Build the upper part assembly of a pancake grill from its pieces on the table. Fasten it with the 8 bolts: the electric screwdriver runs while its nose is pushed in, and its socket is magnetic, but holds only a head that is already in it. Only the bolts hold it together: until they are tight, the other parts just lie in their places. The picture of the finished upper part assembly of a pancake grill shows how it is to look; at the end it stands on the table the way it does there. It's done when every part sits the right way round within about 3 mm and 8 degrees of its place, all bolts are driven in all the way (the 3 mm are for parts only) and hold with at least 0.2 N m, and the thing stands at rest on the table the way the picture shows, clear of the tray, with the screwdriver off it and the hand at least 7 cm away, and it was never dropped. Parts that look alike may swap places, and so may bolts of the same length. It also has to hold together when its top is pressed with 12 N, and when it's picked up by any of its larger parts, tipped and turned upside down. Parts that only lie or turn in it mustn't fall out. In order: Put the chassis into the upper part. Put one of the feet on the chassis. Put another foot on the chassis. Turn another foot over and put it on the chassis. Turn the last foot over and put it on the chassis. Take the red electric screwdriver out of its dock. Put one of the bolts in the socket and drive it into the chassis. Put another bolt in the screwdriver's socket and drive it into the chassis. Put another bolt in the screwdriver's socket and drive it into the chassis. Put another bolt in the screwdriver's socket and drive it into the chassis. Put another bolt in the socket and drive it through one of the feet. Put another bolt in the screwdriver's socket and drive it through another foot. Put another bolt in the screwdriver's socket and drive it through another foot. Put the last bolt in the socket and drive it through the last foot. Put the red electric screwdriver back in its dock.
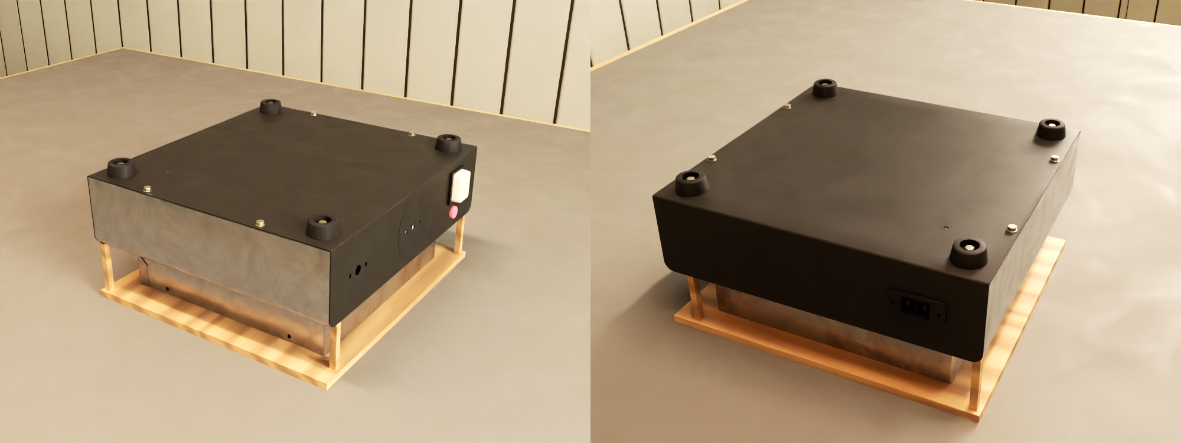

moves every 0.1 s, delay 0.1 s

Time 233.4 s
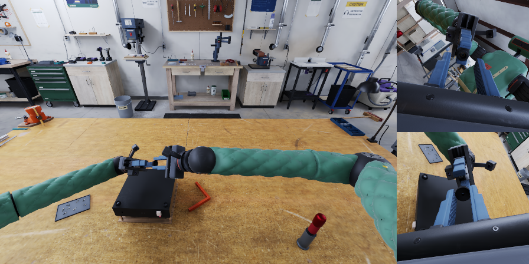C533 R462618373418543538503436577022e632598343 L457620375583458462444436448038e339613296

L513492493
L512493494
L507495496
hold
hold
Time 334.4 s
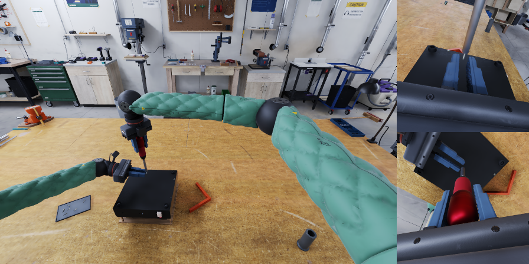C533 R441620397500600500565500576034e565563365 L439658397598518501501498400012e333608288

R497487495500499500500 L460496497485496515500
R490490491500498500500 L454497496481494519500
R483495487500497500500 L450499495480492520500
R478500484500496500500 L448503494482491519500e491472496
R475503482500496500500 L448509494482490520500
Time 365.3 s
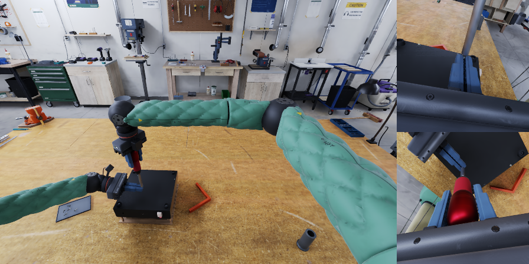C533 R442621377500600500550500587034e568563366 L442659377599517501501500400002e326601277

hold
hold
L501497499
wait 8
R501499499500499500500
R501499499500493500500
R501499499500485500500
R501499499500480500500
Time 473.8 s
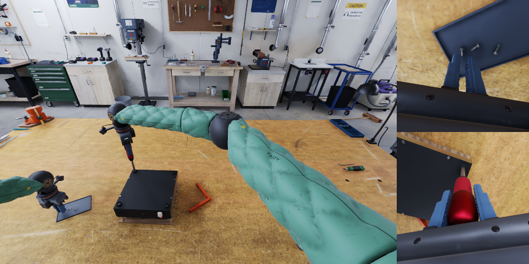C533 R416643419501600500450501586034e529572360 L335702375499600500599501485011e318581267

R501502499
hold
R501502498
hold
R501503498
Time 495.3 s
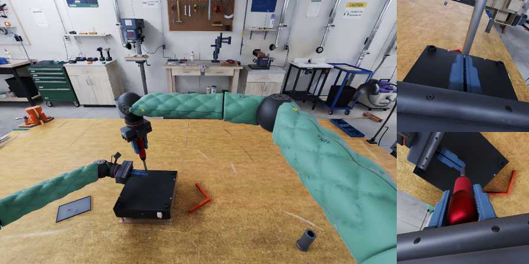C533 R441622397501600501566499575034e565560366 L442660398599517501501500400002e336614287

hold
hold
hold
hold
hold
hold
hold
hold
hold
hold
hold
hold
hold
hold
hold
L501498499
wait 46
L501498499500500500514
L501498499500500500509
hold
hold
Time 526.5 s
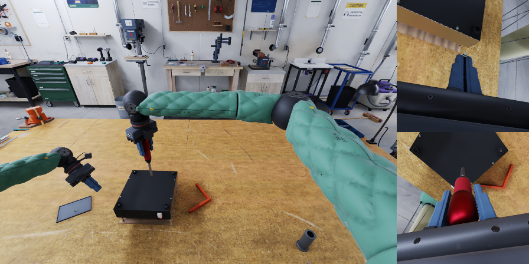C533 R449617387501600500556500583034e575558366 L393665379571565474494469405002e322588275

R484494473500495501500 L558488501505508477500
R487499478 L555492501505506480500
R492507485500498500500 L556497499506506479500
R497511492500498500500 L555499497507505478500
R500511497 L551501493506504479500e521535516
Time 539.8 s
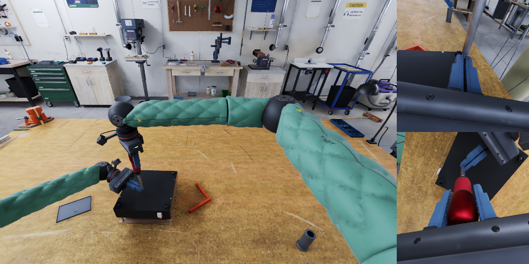C533 R441623376500600500434500576034e568561366 L442660376593517467467499406002e335613286

R501499499501512500500
R501499499501519500500
R501498499501521500500
R501498499501521500500 L501498499
R501498499501521500500
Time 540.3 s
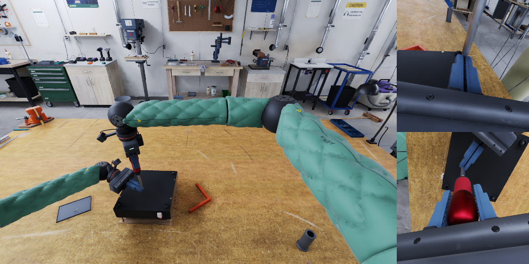C533 R441623376500600500458500591034e568561366 L442660376593517467466499406002e335613287

R501498499500520500500
R501498499500521500500
R502498498501520500500
R502498498501520500500
R502497499500521500500 L501498498
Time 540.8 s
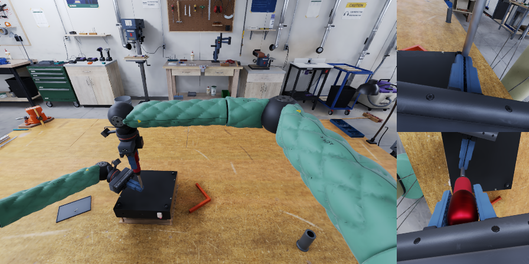C533 R441623376500600500494500600034e568561366 L442660376593516467466500406002e335614287

R501497499500521500500
R501497499501521500500
R501497498501521500500 L501497499
R501497499501520500500
R502498499500521500500
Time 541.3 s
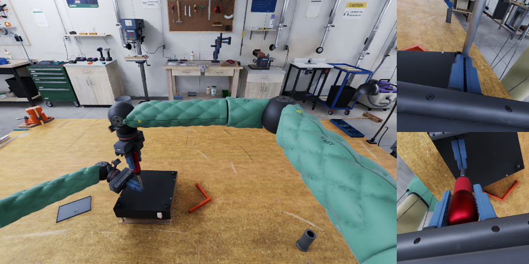C533 R441623376500600500533500594034e568562366 L442660376593516467466499406002e335613286

R502498499500516500500
R501498498501508500500
R501498498
hold
hold
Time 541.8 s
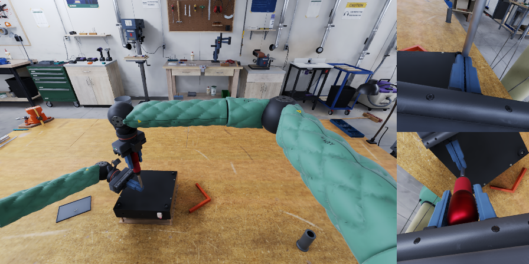C533 R441623376500600500550499587034e568562366 L442660376593517467466499406001e335613286

hold
L501497499
hold
R501498499 L500498499
hold
L501498499
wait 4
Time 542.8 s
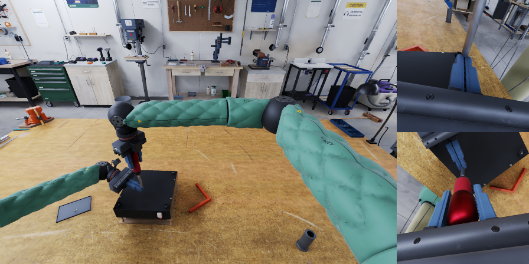C533 R441623376500600500550500587034e568562366 L442660376593517467466499406000e335613286

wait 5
L501497499
hold
hold
hold
hold
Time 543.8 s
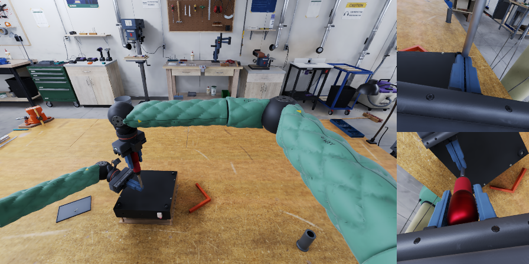C533 R441623376500600501550499587034e568562366 L442660376593517467466499406000e335613286

hold
hold
L501498498
hold
R501498499500500500500
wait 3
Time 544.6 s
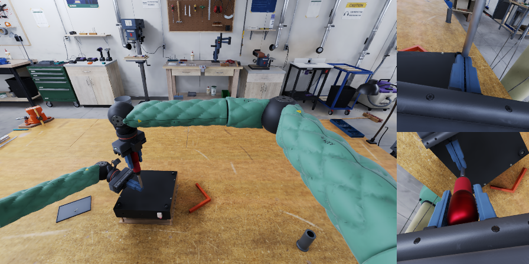C533 R441623376500600500550500587034e568562366 L442660376593517467466499406000e335613286

hold
hold
hold
hold
hold
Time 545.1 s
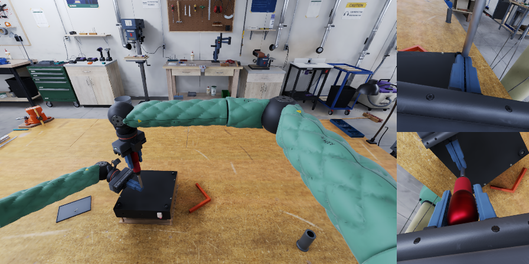C533 R441623376500600500550500587034e568562366 L442660376593517467466499406001e335613286

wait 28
L501498499501500500514
L501498499501500500509
L501498499500500500500
hold
L500498499
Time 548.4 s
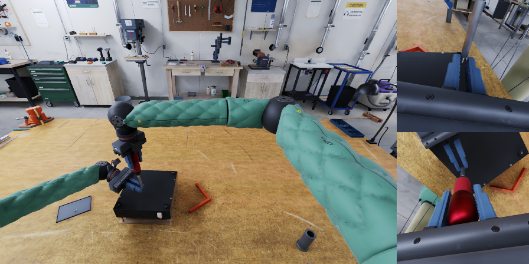C533 R441623376500600500550500587034e568562366 L442660376593517467466500406011e335613286

R501495499 L495498501
R501491499 L489497503501500501500
R501488498 L479498505506501503500
R501487498 L469500506511502506500
R506488496 L460505505514503508500
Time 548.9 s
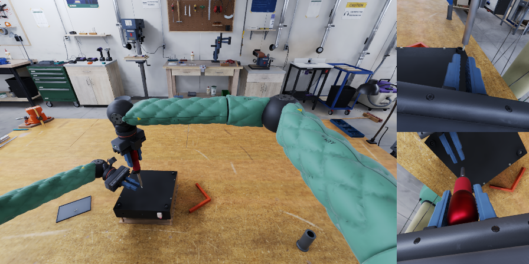C533 R441620376500600500550500587034e568560366 L435660378592521467466504406011e334612286

R513490494e506497500 L454509503516503510500e493486497
R520495492 L452512501520506513500
R526498490 L451514501525509517500
R529503489499500500500 L450517500527511518500
R529504488 L448517500526512518500
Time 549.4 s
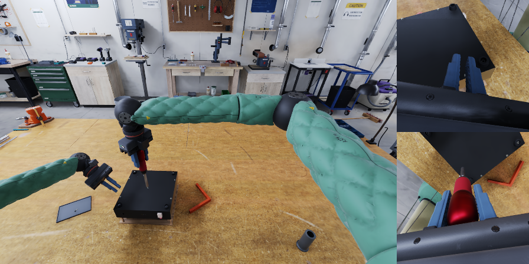C533 R450618373500600500550499587034e576559366 L410667380580553471452527417011e328603280

R528507488 L447519499523514518500
R526508489 L448518499520514517500e494489496
R526511490 L446519499519515517500
R525514490 L447519500519516518500
R521516492 L449520499519518521500
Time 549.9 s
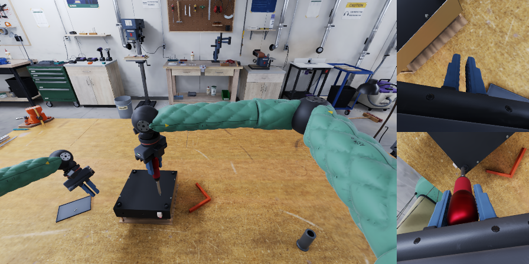C533 R464623368500600500550500587034e590561364 L380676380552583481423536447011e322593273

R516519493e508511498 L450521499518520522500
R509518496 L452523500515520522500
R503515498 L457525500512518520500
R501511499 L465529500509516517500
R501508499 L471534500507514515500
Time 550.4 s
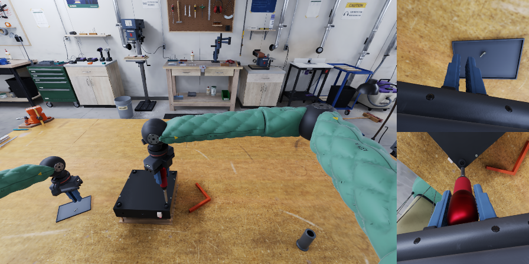C533 R469633366501600499550500587034e595566363 L354689380513599495402512485011e319589268

R501503499 L485530500505509510500
L495523499503505506500
L501512499
hold
L501499499
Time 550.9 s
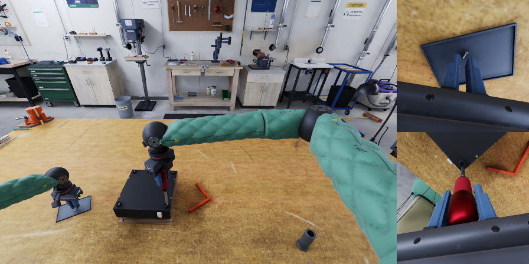C533 R470635366500600500550500587034e596568363 L348702380500600500400500498011e320593268

hold
hold
hold
hold
hold
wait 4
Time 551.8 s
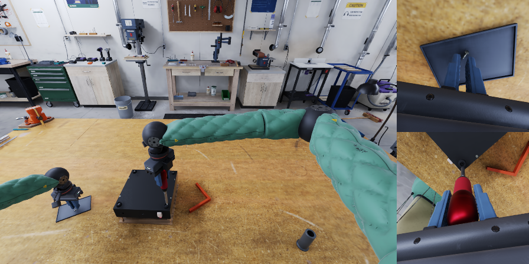C533 R469635366500600500550500587034e596568363 L348702380500600500400500498011e320593268

hold
hold
hold
hold
hold
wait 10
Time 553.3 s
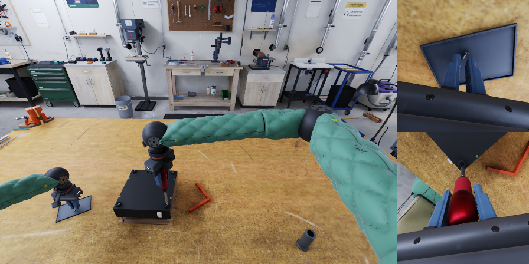C533 R469635366500600500550500587034e596568363 L348702380500600500400500498011e320593268

hold
hold
hold
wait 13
R500498499
R498501500
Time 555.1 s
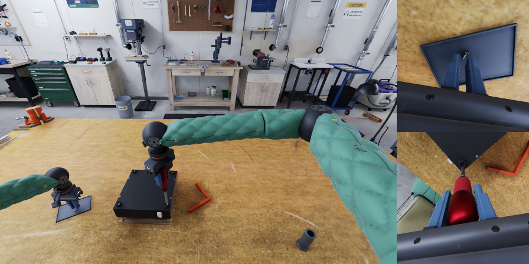C533 R469635366500600500550500587034e596568363 L348702380500600500400500498011e320593268

R496503501
R497505501 L501498499
R499505500
hold
hold
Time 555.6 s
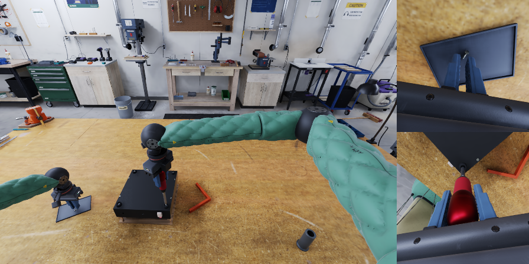C533 R468638367500600500550500587034e594569363 L349702380500600500400500498011e320593268

hold
hold
hold
R501498499
hold
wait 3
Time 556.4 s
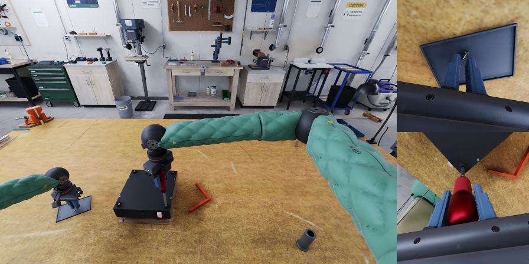C533 R468638367500600500550500587034e594569363 L349702380500600500400500498011e320593268

hold
hold
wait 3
R501499499
R501500499
R501501499
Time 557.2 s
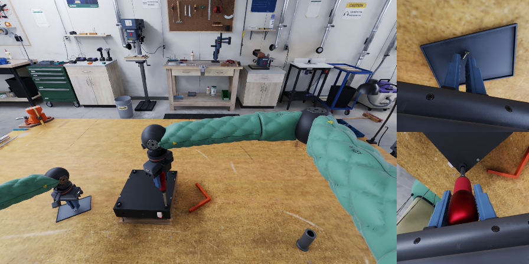C533 R468639367500600500550500587034e594569363 L349702380500600500400500498011e320593268

R501501499
hold
R501499499
hold
R501499499
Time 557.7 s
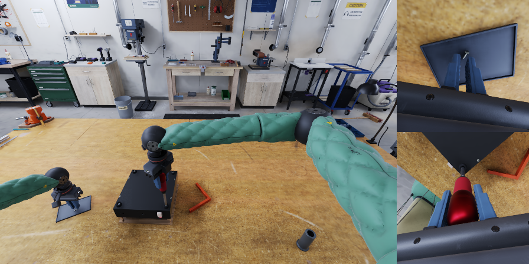C533 R468640367500600499550500587034e594570363 L349702380500600500400500498011e320593268

R500499499
R500500499
R501501499
R502502499
R501498499
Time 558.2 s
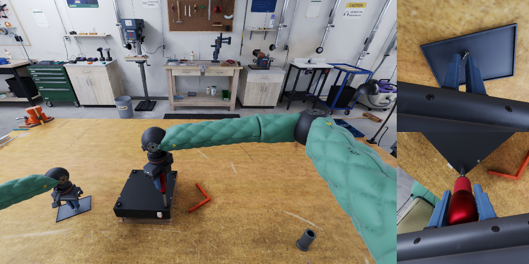C533 R468641367501600499550500587034e593571363 L349702380500600500400500498011e320593268

hold
R501498499
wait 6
R501500499
R501501499
R501503498
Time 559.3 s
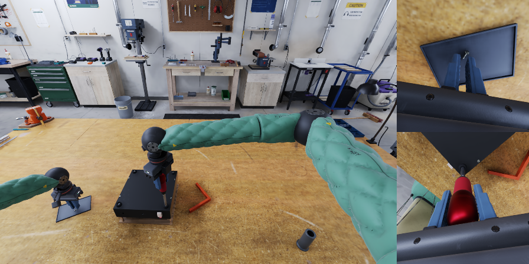C533 R468641367500600499550500587034e593571363 L349702381500600500400500498011e320593268

R501503499
R501503499
hold
hold
R501502499
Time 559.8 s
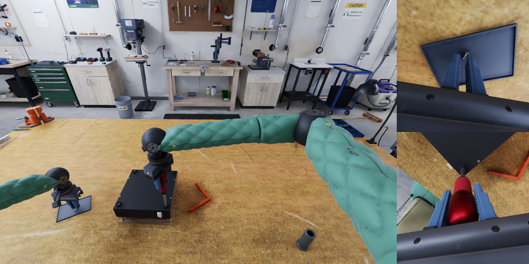C533 R468642367501600500550500587034e593571363 L348702381500600500400500498011e320593269

hold
hold
hold
R502502499
hold
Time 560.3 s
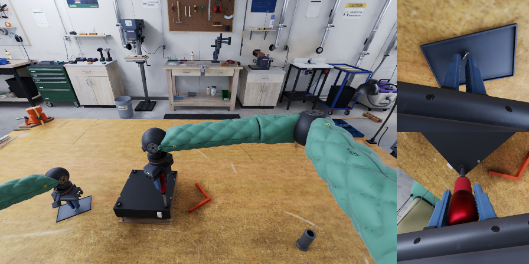C533 R467642368501600499550500587034e593572363 L349702381500600500400500498011e320593269

hold
R501502499
hold
hold
R501502499
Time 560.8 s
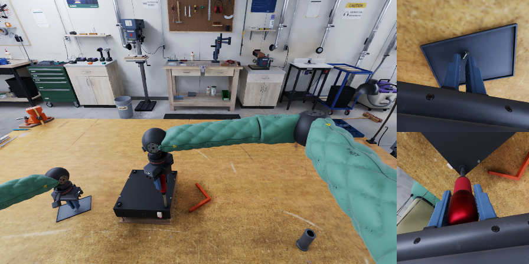C533 R468642368500600499550500587034e593572363 L348702381500600500400500498011e320593269

hold
hold
R501502499
hold
hold
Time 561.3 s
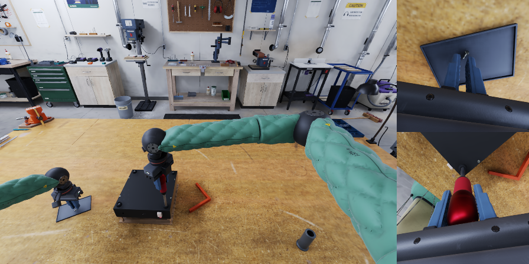C533 R468642368501600499550500587034e593572363 L349702381500600500400500498011e320593269

R501502499
hold
hold
R501502499
hold
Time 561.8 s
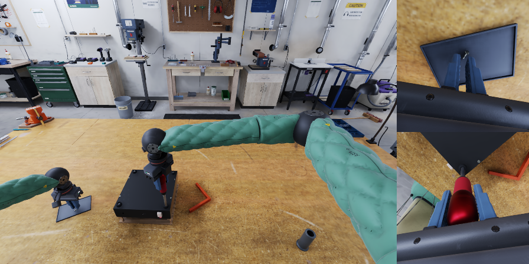C533 R467642368501600499550500587034e593572363 L348702381500600500400500498011e320593269

hold
R501502499
hold
hold
R501502498
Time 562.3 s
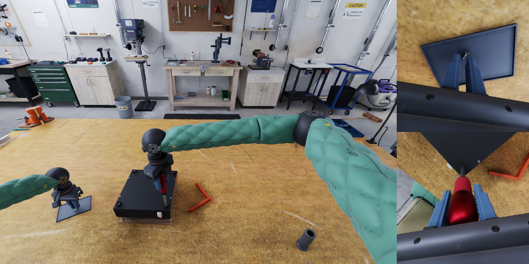C533 R467643368501600499550500587034e593572363 L348702381500600500400500498011e320593269

hold
R501502499
R501502499
hold
hold
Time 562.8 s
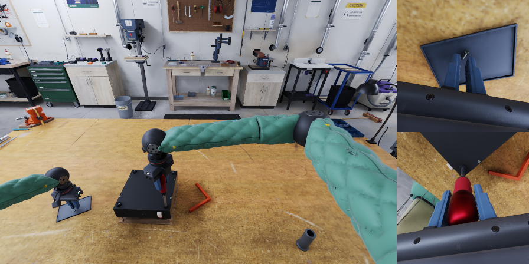C533 R467643368501600499550500587034e593572363 L348702381500600500400500498011e320593269

R501502499
hold
R501503499
hold
hold
hold
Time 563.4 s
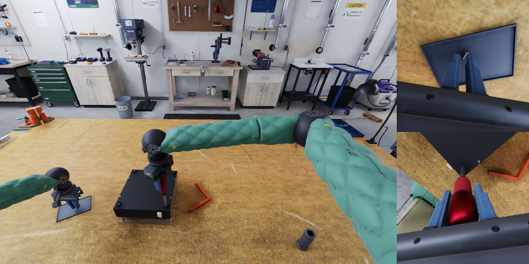C533 R467643368501600499550500587034e593572363 L348702381500600500400500498011e320593269

hold
hold
hold
hold
hold
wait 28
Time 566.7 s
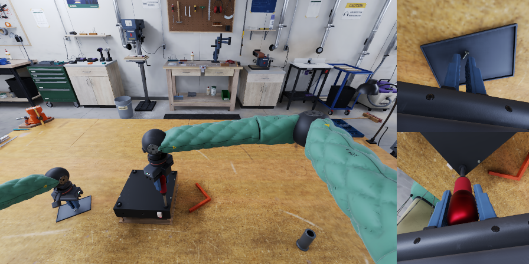C533 R467643368501600499550500587034e593572363 L348702381500600500400500498011e320593269

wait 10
R501500499 L500501500
R501496499 L499506501
R501493499 L499508501
R501491498 L499507501
R501486498 L500503500
R501485498
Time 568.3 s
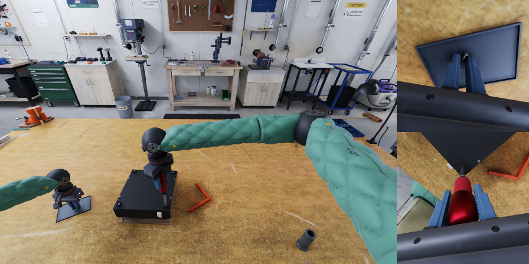C533 R468641367501600499550500587034e593571363 L348706381500600500400500498011e321595269

R502490499 L501499498
R501495499
hold
L501499499500499501489
hold
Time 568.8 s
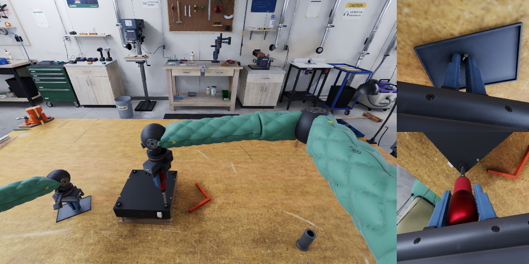C533 R468638367500600500550500587034e593569363 L348706381500600500400500498011e321595270

hold
hold
hold
hold
hold
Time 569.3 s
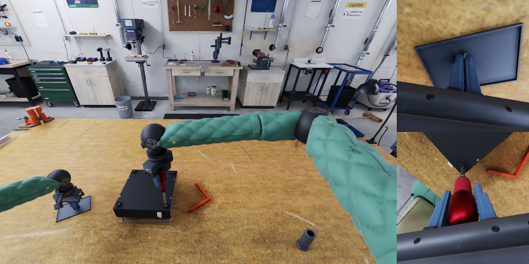C533 R467638367500600500550500587034e593569363 L348706381500600500400500497001e321595270

hold
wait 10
R501494499 L500494499
R501489499 L500487499
R498482500 L502478500500496496500
R494476501 L504470499500491491500
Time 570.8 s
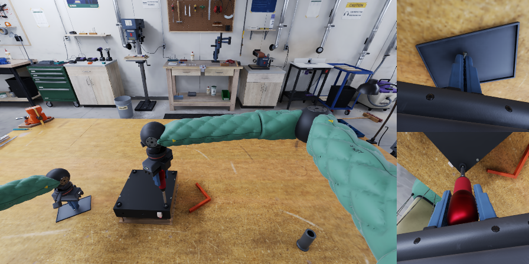C533 R467635367500600499550500587034e594568363 L348703381500600500400500496002e321594269

R488474503 L509463498499485486500
R483474505 L517456498497480481500
R478474508 L526455498495478479500
R476476509 L535459497493478479500
R475478510 L543464497492480480500
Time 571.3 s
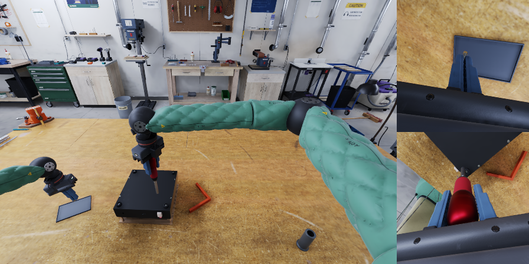C533 R459623371501600499550500587034e586562365 L356683381529596500411527464002e317587263

R475479510 L549469497492482481500
R474482509 L553474497490482481500
R474488509 L553478496488481479500
R480498507 L553480496486482478500e505511510
R489508503501500501500 L554480496485483479500
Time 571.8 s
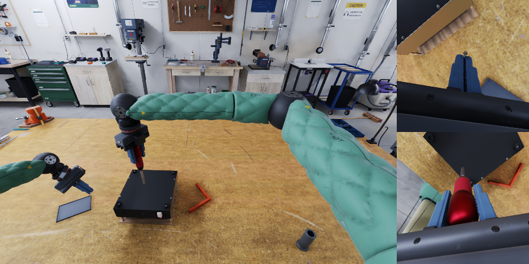C533 R444615376501600499550500587034e572558366 L382669380561579500443544431002e317587262

R497512500 L555481497483484479500
R501510499 L555484496482485478500
R501506499 L555487495482486479500
R501501498 L553491495483489481500
L553495495483491482500
